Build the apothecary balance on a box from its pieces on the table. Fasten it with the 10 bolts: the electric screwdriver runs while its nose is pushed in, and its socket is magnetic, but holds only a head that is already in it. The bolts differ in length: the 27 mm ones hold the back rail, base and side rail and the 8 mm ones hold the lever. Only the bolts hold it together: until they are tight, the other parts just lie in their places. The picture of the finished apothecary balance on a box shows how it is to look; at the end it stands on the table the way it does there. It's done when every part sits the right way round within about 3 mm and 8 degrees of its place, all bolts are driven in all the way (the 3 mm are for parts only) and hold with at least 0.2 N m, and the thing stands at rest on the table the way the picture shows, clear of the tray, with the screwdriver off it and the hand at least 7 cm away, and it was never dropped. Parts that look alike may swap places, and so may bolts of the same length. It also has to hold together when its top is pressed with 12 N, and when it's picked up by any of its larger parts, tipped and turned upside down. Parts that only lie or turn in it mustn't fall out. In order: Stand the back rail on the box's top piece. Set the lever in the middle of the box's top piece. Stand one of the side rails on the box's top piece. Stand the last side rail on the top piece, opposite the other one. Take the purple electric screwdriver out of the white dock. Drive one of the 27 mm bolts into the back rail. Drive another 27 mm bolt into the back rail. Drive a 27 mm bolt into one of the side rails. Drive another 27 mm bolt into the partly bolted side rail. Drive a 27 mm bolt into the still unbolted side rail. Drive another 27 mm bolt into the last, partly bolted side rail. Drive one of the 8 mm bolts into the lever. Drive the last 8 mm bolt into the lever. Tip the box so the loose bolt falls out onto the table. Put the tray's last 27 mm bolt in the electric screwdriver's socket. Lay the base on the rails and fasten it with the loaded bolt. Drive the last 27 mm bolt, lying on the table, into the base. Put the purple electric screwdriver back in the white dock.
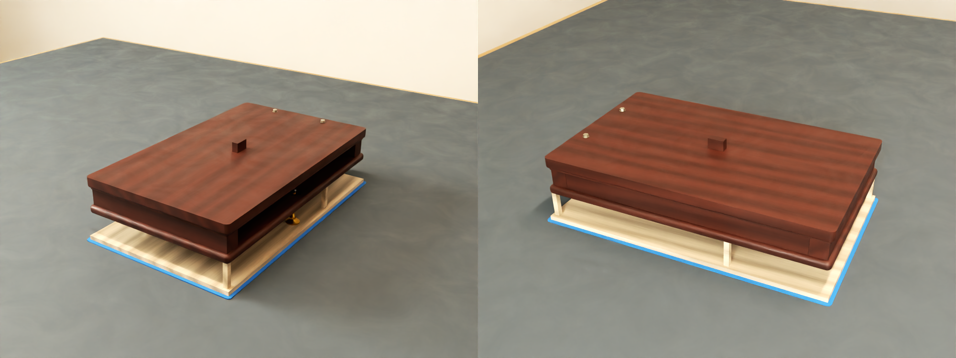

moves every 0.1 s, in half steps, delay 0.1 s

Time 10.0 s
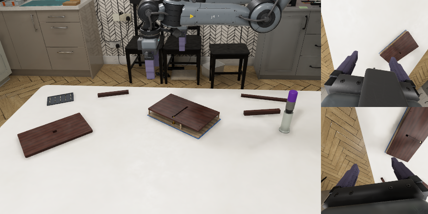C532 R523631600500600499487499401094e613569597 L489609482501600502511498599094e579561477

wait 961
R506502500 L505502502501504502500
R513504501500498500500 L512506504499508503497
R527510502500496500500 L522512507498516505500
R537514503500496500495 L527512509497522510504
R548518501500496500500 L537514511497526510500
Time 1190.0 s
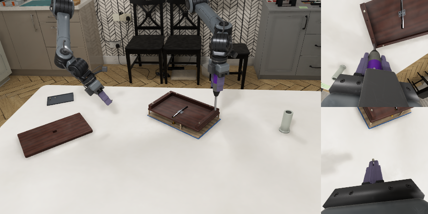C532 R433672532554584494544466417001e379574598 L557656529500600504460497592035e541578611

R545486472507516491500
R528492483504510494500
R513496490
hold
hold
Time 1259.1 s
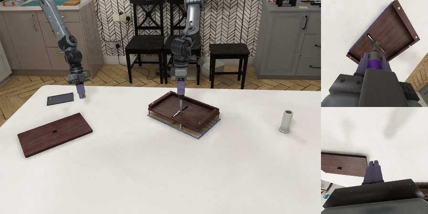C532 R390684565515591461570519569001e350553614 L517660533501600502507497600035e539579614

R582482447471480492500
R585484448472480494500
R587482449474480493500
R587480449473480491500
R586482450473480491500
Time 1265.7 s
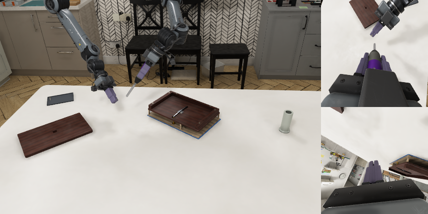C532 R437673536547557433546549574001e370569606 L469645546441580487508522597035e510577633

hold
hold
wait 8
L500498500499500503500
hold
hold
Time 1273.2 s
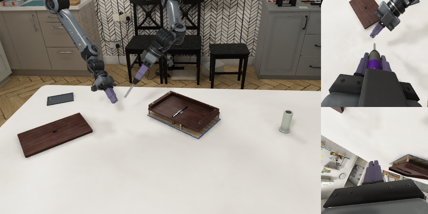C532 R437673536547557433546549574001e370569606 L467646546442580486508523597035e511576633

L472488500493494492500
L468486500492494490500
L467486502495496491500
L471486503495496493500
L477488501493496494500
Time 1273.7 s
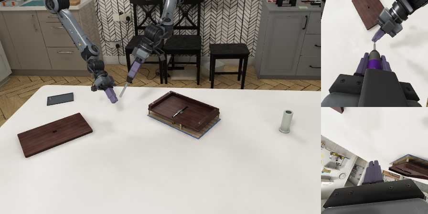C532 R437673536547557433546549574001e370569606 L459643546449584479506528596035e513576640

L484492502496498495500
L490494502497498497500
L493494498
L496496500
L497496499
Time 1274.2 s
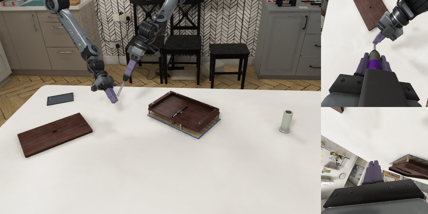C532 R437673536547557433546549574001e370569606 L455641547453584475505531595035e516576642

L497498499499500498500
hold
L500498500500500500500
hold
hold
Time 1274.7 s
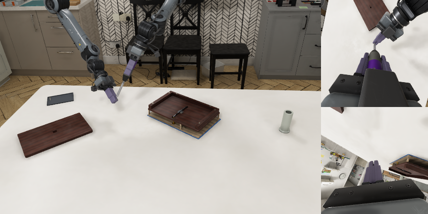C532 R437673536547557433546549574001e370569606 L455641547453585475505531595035e516576641

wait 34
L502502499
L505506496
L504508494
L500506494
L499506496
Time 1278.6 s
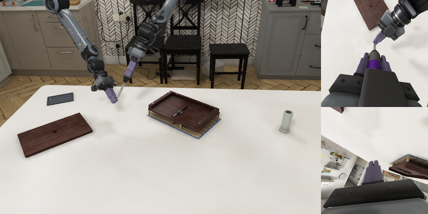C532 R437673536547557433546549574001e370569606 L456643546453585475505531595035e516576641

L497504499
L498502501
L500502500
L500502500
hold
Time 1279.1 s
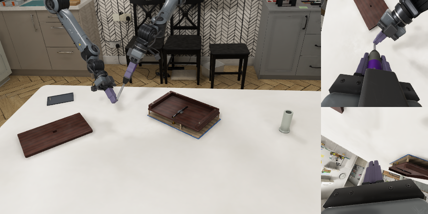C532 R437673536547557433546549574001e370569606 L455644545453585475505531595035e516576640

L498500501
L499500498
hold
L499500498
L497500499
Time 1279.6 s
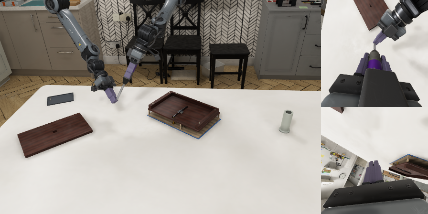C532 R437673536547557433546549574001e370569606 L455644545453585475505531595035e516576639

hold
hold
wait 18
L498500501
hold
hold
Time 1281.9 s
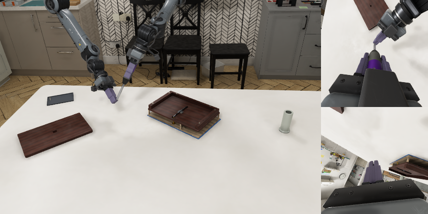C532 R437673536547558433546549574001e370569606 L455644545453585475505531595035e516576639

L497502499
hold
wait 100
R502498499499500498518
hold
hold
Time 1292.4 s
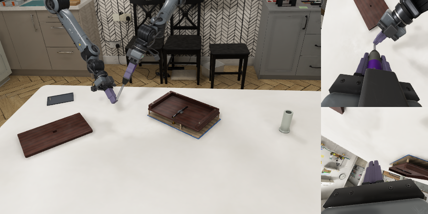C532 R437673536547558433546549574001e370569606 L454644545453585475505531595035e516576639

hold
hold
hold
hold
R501500502
R498496505
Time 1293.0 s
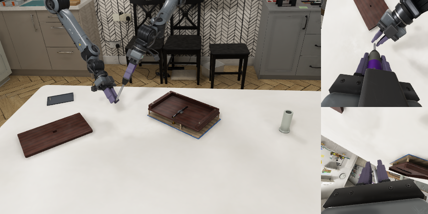C532 R437673536547557433547549574019e370569606 L454645545453585475505531595035e516576639

R495492510e487494501
R491490516
R488486518
R488486518
R490490513
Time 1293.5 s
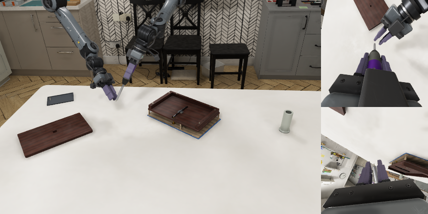C532 R435670540547557433547549574019e367568607 L454645545453585475505531595035e516577639

R494496507
hold
hold
hold
hold
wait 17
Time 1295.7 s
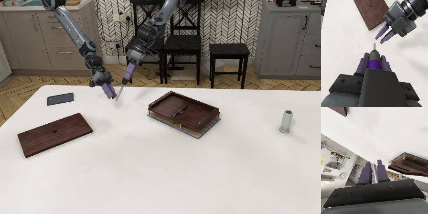C532 R434669541547557433547549574019e365566608 L454645545453585475505531595035e516577639

hold
hold
hold
hold
hold
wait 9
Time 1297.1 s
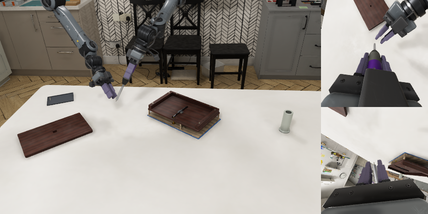C532 R434669541547557433547549574019e365566608 L454645545453585475505531595035e516577639

hold
hold
hold
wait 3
R500500500501498502500 L506498500502500499500
R499498498501496504500 L517498500503500497500e498498501
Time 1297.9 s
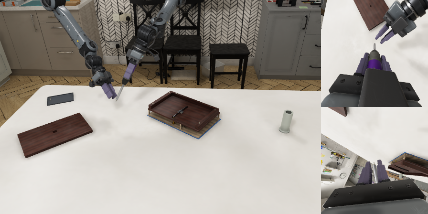C532 R434669541547557433546549574019e365566608 L454645545453585475505531595035e516577639

R499498496504492509500 L535498495503500492500
R498500494506486515500 L555502493508500486500
R497502493509480518500 L578504491510500481500
R497502493510478520500 L593502490511500479500e517506489
R495502493511476522500 L601502491515500477500
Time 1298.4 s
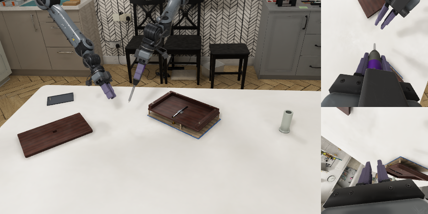C532 R434669540547567443530549582019e360564603 L469645544464591481509524597035e519577637

R493502494511476524500 L603504490515500477500
R493500492511476524500 L604502485512500476500
R493502494511476524500 L606502485514500475500
R492502497511476524500 L603500484514500475500
R493500494513476523500 L595502485513500478500
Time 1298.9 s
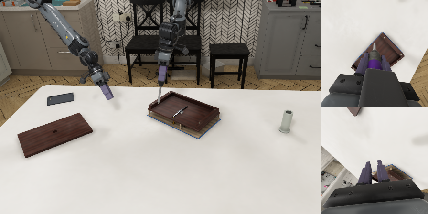C532 R432670538542582461500543590019e355560593 L498646540486599494512508599035e524579631

R493500492513476523500 L582510490510500481500
R493500492511476524500 L562522495508500486500
R492502495511474524500 L541530501505500490500
R492500495511474524500 L520536503502500495500
R491498493511478524500 L506530500
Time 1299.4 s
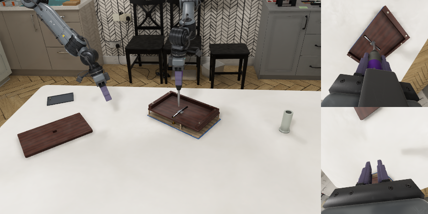C532 R430670537529593479470530591019e354559582 L515652539500600501513499599035e533579624

R493498492510482520500 L500520500
R493500494508484514500 L500512500
R495500498506490510500 L500506500
R497500499505494507500 L500502500
R499500498
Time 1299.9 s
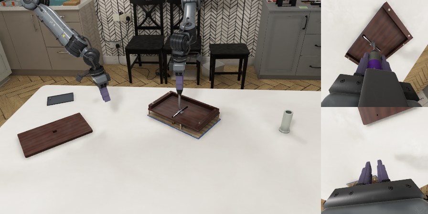C532 R428670536517598489453517587019e358560575 L516657539500600502513498599035e536579623

R500500500500500500500
hold
hold
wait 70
L501502497
L501504497
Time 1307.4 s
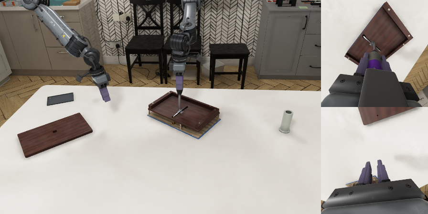C532 R428670536517598490453517587019e358560575 L516657539500600502513498599035e536579623

L499504498
hold
hold
hold
hold
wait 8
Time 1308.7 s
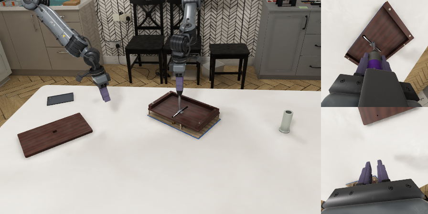C532 R428670536517598490453517587019e358560575 L516658538500600502513498599035e536579622

hold
hold
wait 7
L500500500
L500504500
L500510500
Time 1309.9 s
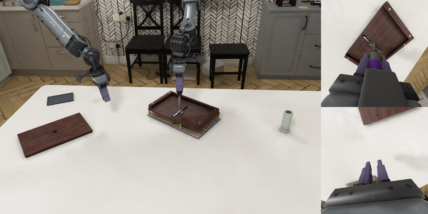C532 R428670536517598490453517587019e358560575 L516658538500600501513498599035e536579622

L500512500
L498514501
L500510500500500500500
hold
hold
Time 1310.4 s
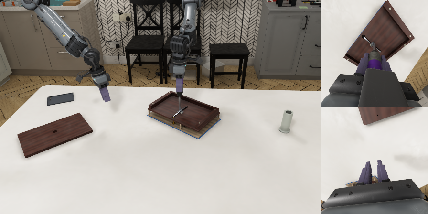C532 R429670535517598490453517587019e358560575 L516660538500600503513497599035e536579621

hold
L499510503
hold
hold
hold
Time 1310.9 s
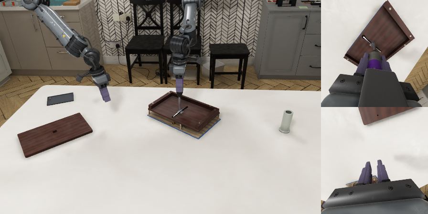C532 R429670535517598490453517587019e358560575 L516660538501600503513497599035e536579621

L501510502
hold
hold
L499510503
hold
